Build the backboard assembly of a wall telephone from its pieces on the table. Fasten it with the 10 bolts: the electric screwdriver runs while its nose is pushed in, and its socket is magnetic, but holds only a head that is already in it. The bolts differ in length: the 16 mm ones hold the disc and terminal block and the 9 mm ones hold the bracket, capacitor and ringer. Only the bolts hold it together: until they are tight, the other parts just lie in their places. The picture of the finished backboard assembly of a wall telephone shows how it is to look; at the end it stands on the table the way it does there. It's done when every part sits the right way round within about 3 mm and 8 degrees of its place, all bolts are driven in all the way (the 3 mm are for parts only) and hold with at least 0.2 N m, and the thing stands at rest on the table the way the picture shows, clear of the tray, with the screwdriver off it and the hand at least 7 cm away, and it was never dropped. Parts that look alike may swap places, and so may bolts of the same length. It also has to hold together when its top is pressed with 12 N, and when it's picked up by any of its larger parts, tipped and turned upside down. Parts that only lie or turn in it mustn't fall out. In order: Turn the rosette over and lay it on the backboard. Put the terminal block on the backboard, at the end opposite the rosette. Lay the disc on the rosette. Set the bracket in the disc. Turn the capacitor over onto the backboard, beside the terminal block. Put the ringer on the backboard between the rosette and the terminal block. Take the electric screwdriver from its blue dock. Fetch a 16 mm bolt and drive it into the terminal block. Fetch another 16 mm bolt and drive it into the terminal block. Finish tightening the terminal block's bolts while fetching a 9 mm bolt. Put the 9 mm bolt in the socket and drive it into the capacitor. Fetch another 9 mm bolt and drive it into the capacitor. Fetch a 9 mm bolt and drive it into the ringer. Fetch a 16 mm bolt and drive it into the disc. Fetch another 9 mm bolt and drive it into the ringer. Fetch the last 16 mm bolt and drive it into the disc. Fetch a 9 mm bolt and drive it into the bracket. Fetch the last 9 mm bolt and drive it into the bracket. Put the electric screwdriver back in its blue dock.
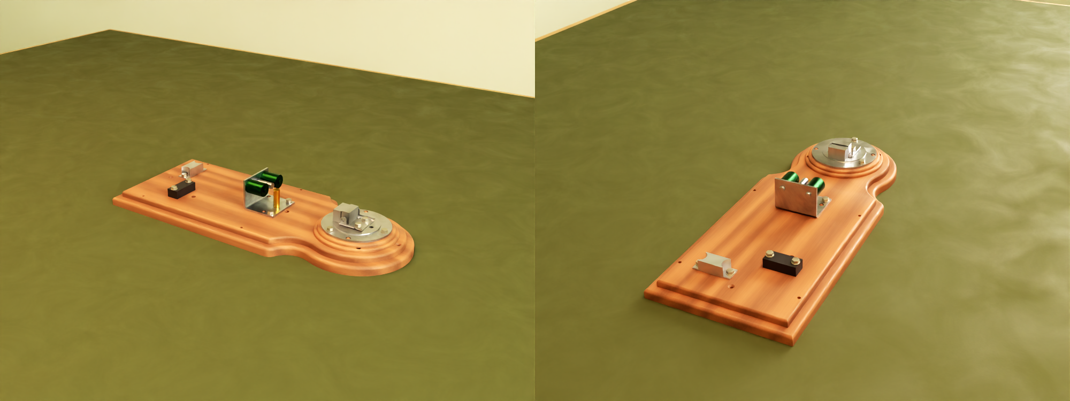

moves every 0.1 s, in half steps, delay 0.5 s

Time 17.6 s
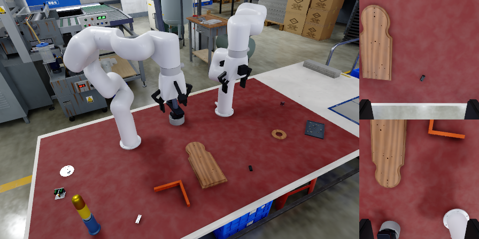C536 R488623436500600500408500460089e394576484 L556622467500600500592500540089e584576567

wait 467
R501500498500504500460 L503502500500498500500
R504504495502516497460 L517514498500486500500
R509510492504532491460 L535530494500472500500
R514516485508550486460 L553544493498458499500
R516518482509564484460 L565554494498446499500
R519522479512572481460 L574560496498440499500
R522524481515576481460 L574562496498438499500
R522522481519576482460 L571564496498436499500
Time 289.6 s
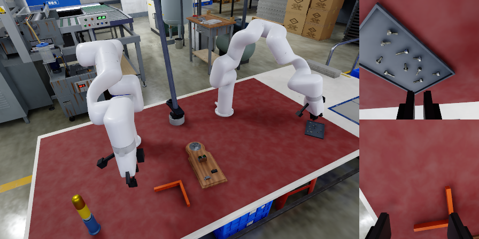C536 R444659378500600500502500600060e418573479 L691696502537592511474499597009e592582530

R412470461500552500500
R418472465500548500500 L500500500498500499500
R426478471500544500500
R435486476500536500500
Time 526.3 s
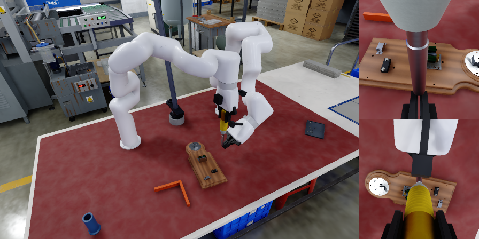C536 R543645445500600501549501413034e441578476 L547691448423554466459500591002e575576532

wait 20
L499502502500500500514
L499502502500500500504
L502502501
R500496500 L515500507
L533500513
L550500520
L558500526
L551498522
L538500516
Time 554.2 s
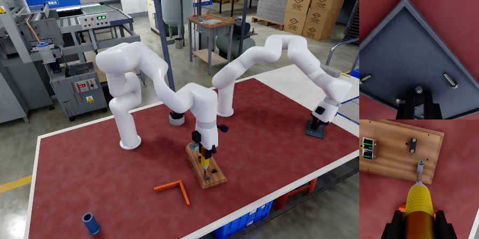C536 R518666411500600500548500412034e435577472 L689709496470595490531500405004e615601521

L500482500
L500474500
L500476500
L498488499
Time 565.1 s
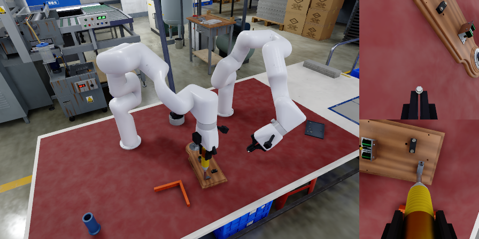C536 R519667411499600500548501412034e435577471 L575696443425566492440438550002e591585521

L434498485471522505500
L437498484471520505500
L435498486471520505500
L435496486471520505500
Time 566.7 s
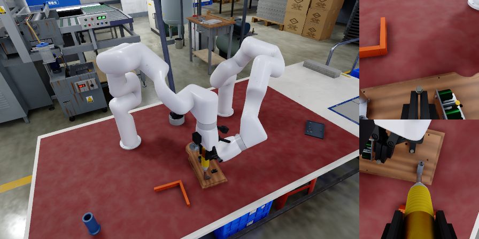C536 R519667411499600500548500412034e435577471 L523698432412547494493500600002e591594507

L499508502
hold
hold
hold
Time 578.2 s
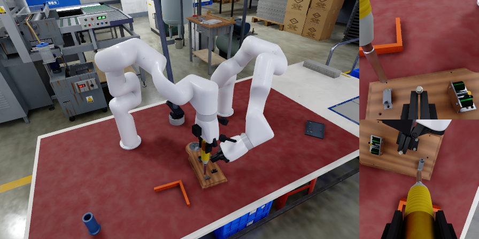C536 R520656413500600500554500416034e433576473 L533688425414549487485500599002e592590513

R553454566500460500500 L507550573501484496500
R554462564500460500500 L499546557502490497500
R548476559500462500500 L497534540501494498500
R536488548500470500500 L503520522
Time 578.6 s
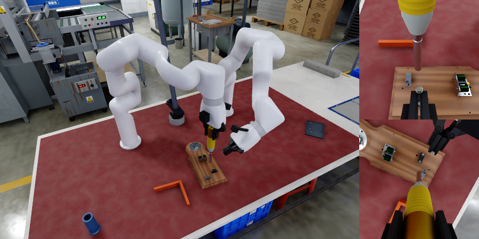C536 R528644422500600499571500429034e434576475 L545681430419552473468500595002e586581526

R525494534500480500500
R514496518500488500500
hold
R502496501 L500500500
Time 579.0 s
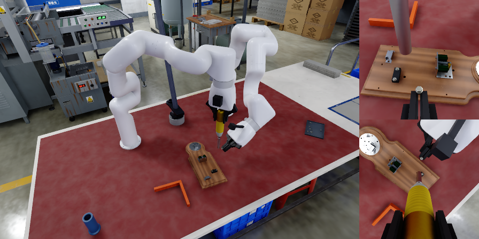C536 R539636436500600500589500454034e439578475 L546691442423554466460500592002e582578530

hold
hold
hold
hold
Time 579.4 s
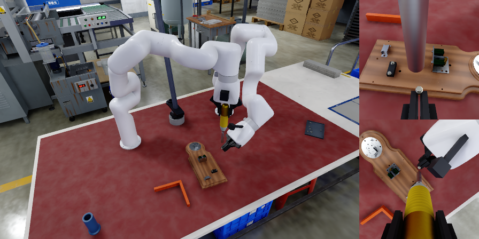C536 R542636441500600499593500463034e441578475 L546692443423554466460500592002e582578530

hold
L500500500500498500500
hold
hold
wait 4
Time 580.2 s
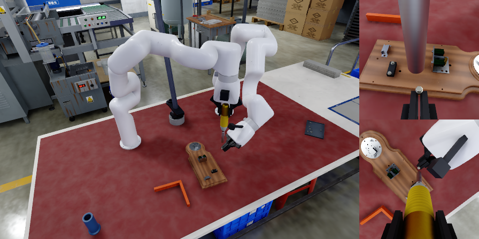C536 R542636441500600499593500463034e441578475 L546692443423554466459500591002e582578531

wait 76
R500502500
R499514502501500498500
R499526504
R500528503
R500524503
R499518502
R500512500
R500506500 L500498500
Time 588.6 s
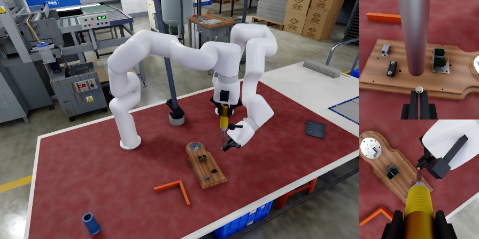C536 R542638441500600500593500463034e441578475 L546692443423554466459500591002e582578531

hold
hold
hold
hold
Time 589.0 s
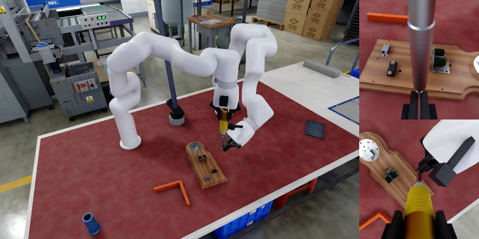C536 R542643442500600500593500463034e440578475 L546692443423554466459500591002e582578531

hold
hold
hold
hold
hold
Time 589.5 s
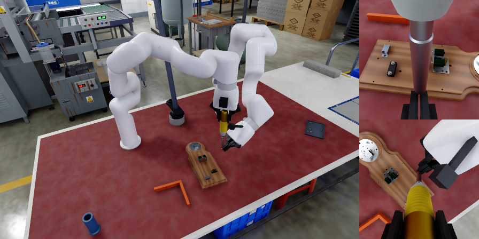C536 R542644442501600500593499463034e440578475 L546691443423554466459500591002e582578531

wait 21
R498498499
R496498499500500497500
hold
hold
R500500500
R500504500
hold
hold
R500498500500504500500
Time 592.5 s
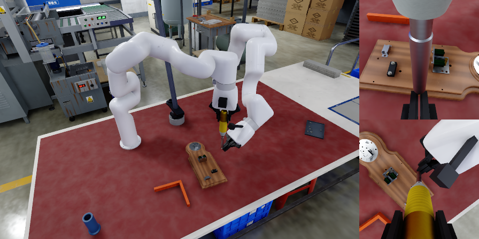C536 R542644442502600500593498463034e439578476 L546691443423554466459500591002e582578531

R500500500500512500500
R500500500500518500500
R500498500500518500500
R500496500500518500500
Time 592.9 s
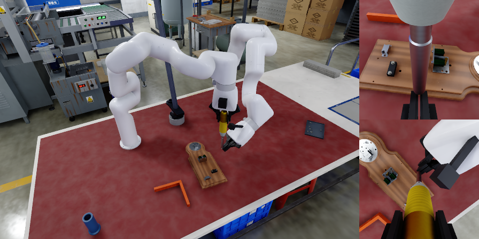C536 R542645442502600500593498463034e439578476 L546692443423554466459500591002e582578531

R500496500500516500500
R500496500500510500500
hold
hold
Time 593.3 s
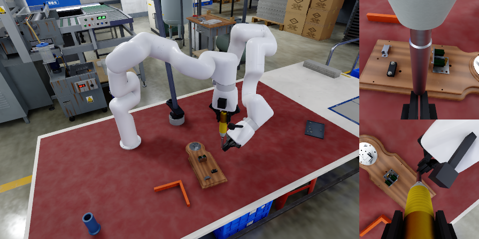C536 R542645442502600500589498454034e439578476 L546691443423554466459500591002e582578531

hold
hold
hold
hold
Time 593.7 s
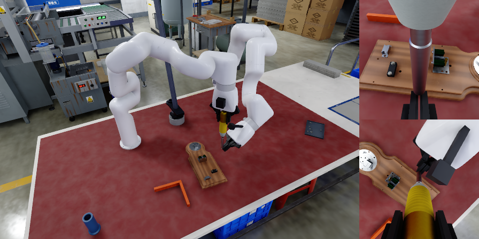C536 R542645442502600499584498446034e439578476 L546691443423554466459500591001e582578531

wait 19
L500502500500500500514
L500502500500500500504
L506502502
L523500510
R500500500 L542500517
L555500524
L553498526
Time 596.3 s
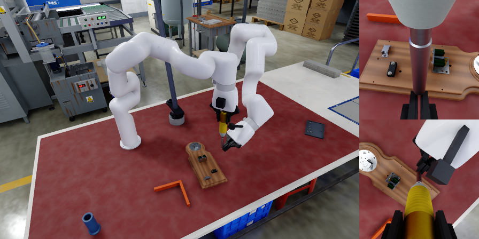C536 R542645442502600499584498446034e439578476 L546692443423554466459500591013e582578531

L545500520
L530500513
hold
L504500501
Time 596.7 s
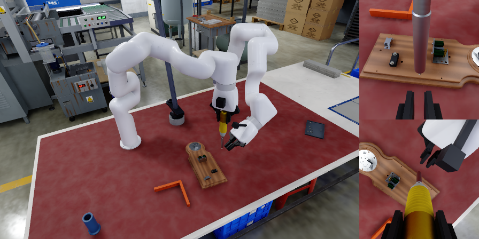C536 R542645442502600499584498446034e439578476 L554692447423554465459500591010e583578533

hold
hold
hold
hold
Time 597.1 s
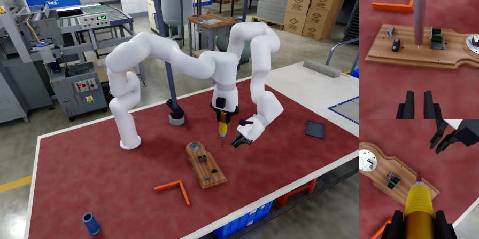C536 R542645442502600499584498446034e439578476 L561692450423554465459500591010e583577534

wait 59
R495500494 L507500500507496500500
R484504478 L522500504518486503500
R472510458 L542500504531474506500
R466516439 L560502508547464508500
R459522428500500503500 L574502509557454511500
R454524422 L580504511560450510500
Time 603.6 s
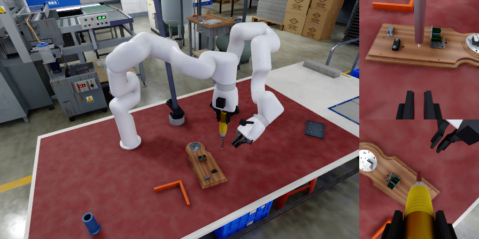C536 R542645442502600499584498446034e439578476 L561692450423554466459499591010e583577534

R455522428 L584504511560446510500
R460520434 L587504514560442510500
R472522451 L583506520557442511500
R485530473 L579506522556440510500
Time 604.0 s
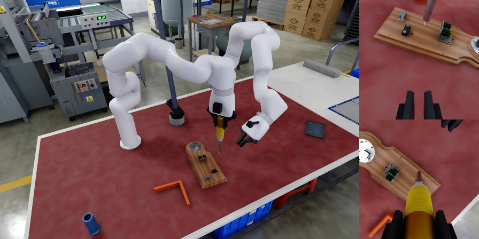C536 R536648431501600499584499446034e437577474 L572692451428560465441473576010e583577536

R493538490 L579506525554438511500
R500536497 L581506526553436510500
R500526497 L581508529551434509500
R500510500 L576504525547434508500
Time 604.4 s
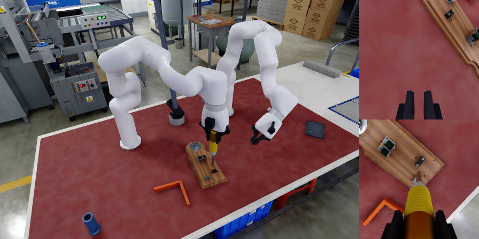C536 R526653416501600499584499446034e436577472 L590693454437570466422443526010e584577537

L578502527544430508500
L577502528542430507500
L578502529542428507500
L579504528540426508500
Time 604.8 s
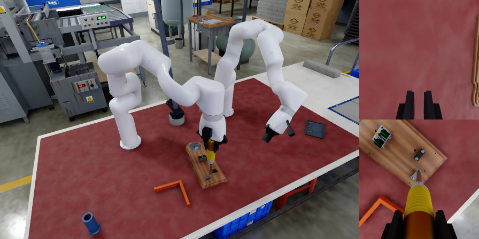C536 R525662414500600500584500446034e437578471 L608694460447579468430438465010e586577538

L577506528535426507500
L574506531534424505500
L575504534532422504500
L571504536529424505500
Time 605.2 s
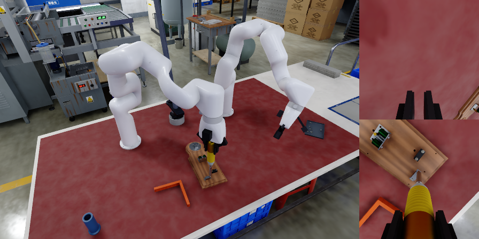C536 R525662414500600499584499446034e437578471 L625695466458586471465455418010e587577539

L571504539528422503500
L571504542523420503500
L570502543520420503500
L572500545519418502500
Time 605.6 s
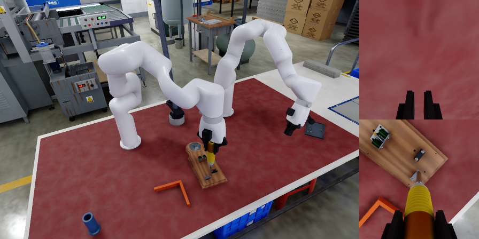C536 R525662414500600499584499446034e437578471 L642696473470591473520479404010e590578538

L568500542517418501500
L570504543514418501500
L573504543511418498500
L570506546508418499500
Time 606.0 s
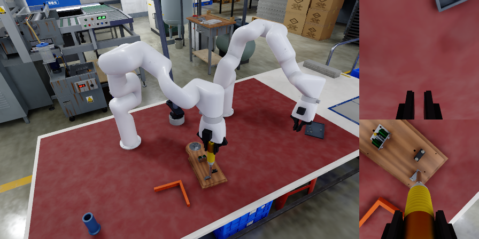C536 R525662414500600499584499446034e437578471 L657697482481595477572497430010e592579538

R500498500502500501500 L566506548507418498500
L569504555504416495500
R500498500 L558506546501426496500
L549514538501440498500
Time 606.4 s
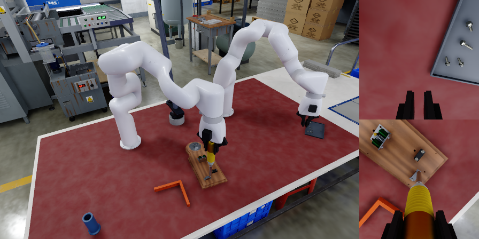C536 R525662414500600499584499446034e437578471 L673697491494598480599503486010e595581536

L534518521501458498500
L517526511501478498500
L508522506
hold
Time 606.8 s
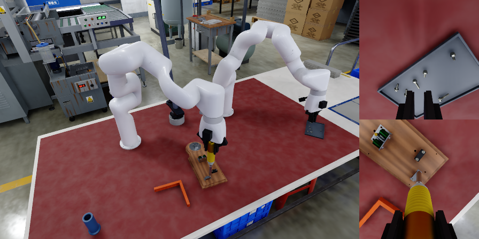C536 R525662414500600500584500446034e437578470 L687698502507599484589501546010e598583534

hold
hold
hold
hold
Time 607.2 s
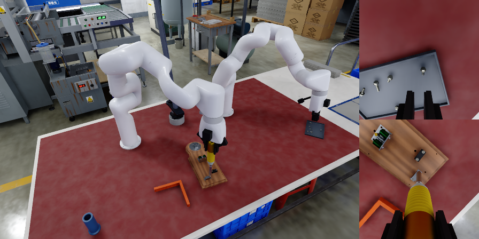C536 R525662414500600500584500446034e437578470 L694703507511599487573500568010e602586531

hold
hold
hold
hold
hold
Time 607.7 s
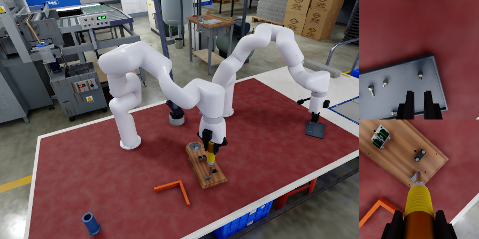C536 R525662414500600500584500446034e437578470 L694703507512599487574500568010e602586531

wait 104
L500502500
R500500500 L500512500498498499500
R501502498 L502524501497498500500
R501504498 L500526503
R500504500 L503518500
R500502500
hold
L500498500
R500498500
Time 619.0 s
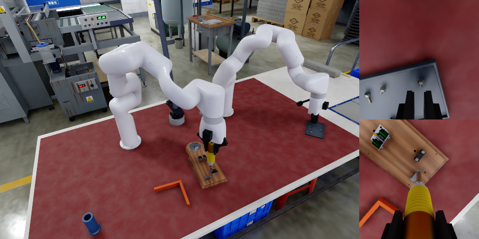C536 R525663413500600500584500446034e437578470 L694707507511598486573501568010e604587530

hold
hold
hold
hold
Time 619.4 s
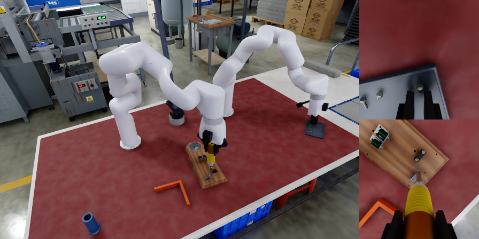C536 R525664413500600500584500446034e437578470 L694709507512598486573501568010e605588530

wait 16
R498498499498500499500
R496498499500500497500
hold
hold
R502498501
R502500501
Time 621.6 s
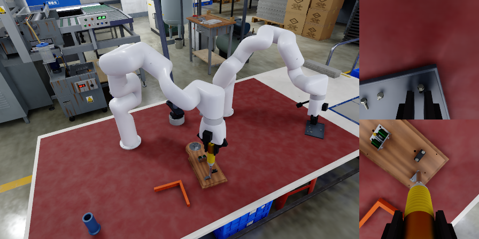C536 R525664413500600500584500446034e437578470 L694709507512598486573501568010e605588530

R500504500
R500504500
R500504500 L500504500
R500502500 L500508500
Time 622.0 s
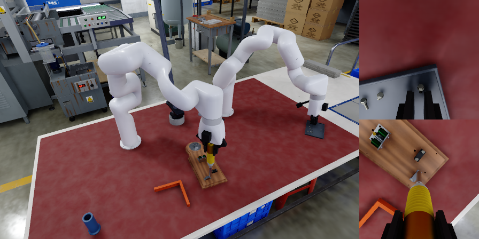C536 R525664413501600500584499446034e437578471 L694709507512598486573501568010e605588530

R500502500
R500502500 L500502500500500500490
hold
hold
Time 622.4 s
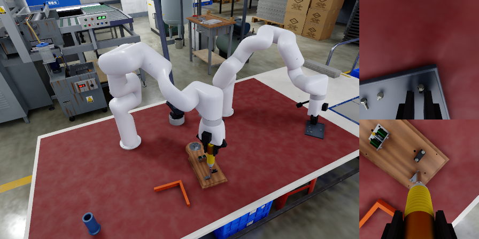C536 R525665413501600500584499446034e437578470 L694709507512598486573501568010e605588530

hold
hold
hold
L500498500
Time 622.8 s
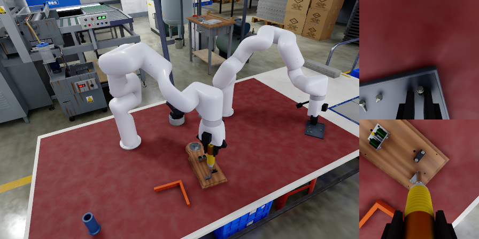C536 R525666413501600500584499446034e437578470 L694709507512598486573501568003e605588530

L500490500
L500478500
L503474500
L500480500
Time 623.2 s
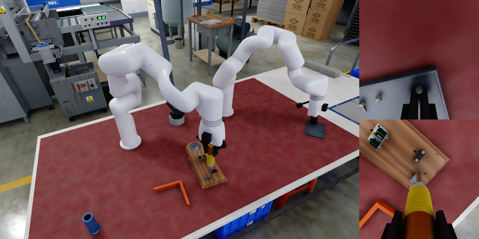C536 R525666413501600500584499446034e437578470 L694709507512598486573501568002e605588530

hold
hold
L502500501
hold
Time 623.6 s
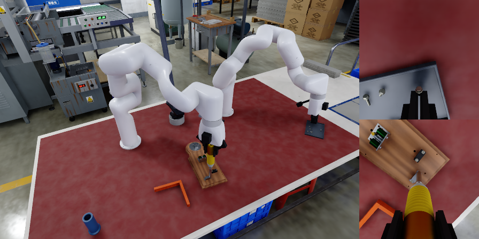C536 R525666413501600500584499446034e437578470 L694706507512598486573501568002e603587530

Le488508463
hold
hold
L500500503
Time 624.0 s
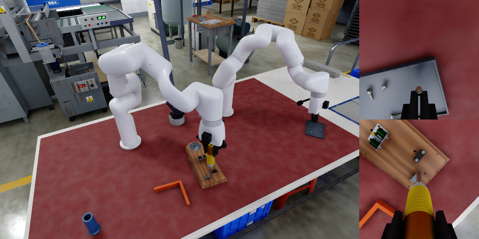C536 R525666413501600500584499446034e437578470 L694705507512598486573501568002e603586531

hold
L500500500
hold
hold
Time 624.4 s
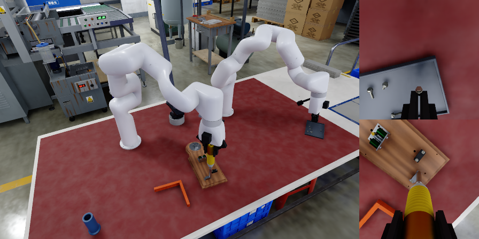C536 R525666413501600500584499446034e437578470 L694705508512598486573501568002e601587526

hold
hold
hold
hold
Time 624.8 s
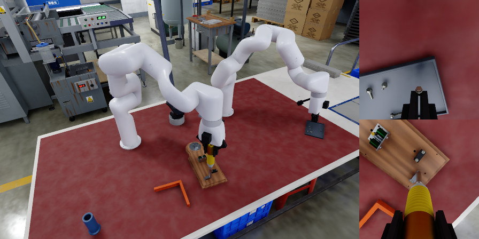C536 R525666413501600500584499446034e437578470 L694705507512598486573501568002e601587526

hold
hold
hold
hold
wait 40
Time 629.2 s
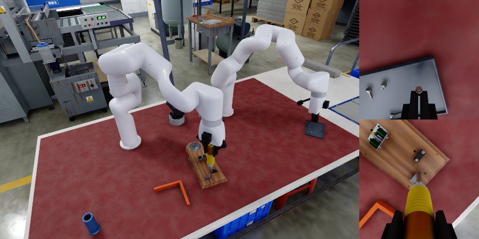C536 R525666413501600500584499446034e437578470 L694705507512598486573501568002e601587526

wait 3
R500500500 L498494499
R500504500 L495480496500504500500
R500508500 L489474492500512500500
R500512500 L478484483499522502500
R500514500 L465498476499532502500
L463498472499536502500
L462498471500538503500
R499510502 L462498474500536503500
L459498471499538502500
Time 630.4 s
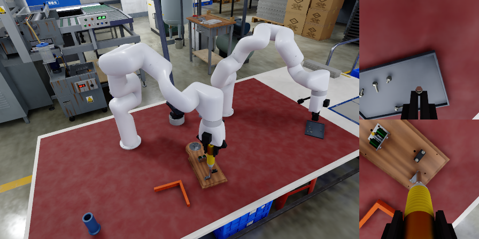C536 R525666413501600500584499446034e437578470 L692701506511598485577501563002e598585528

L461498472497538500500
L461500472496538502500
R499510502 L462500474496536502500
L461500475496536502500
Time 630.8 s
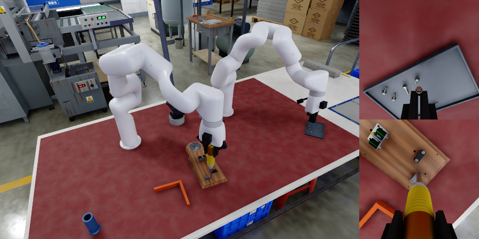C536 R525666413500600500584500446034e438578470 L684701500505598483591502541002e596583530

R499512502 L461498472497538500500
L464498475497536500500
L458500473496538502500
L461498475494536501500
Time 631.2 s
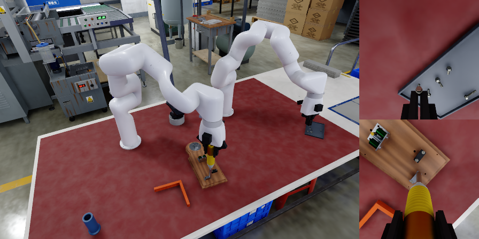C536 R525666413501600500584500446034e438578470 L676700494499598480599504513002e594581532

L461496475493536500500
L458500476493536500500
L459500474493538500500
L461498475493536500500
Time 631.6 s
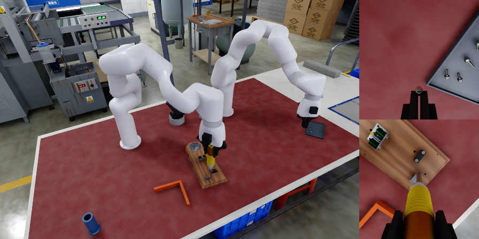C536 R525667413501600500584500446034e438578470 L667700488493598479599504485002e591580533

R499512502 L460498477490536500500
L460498477490536500500
L461498478490534500500
L461498475490536500500
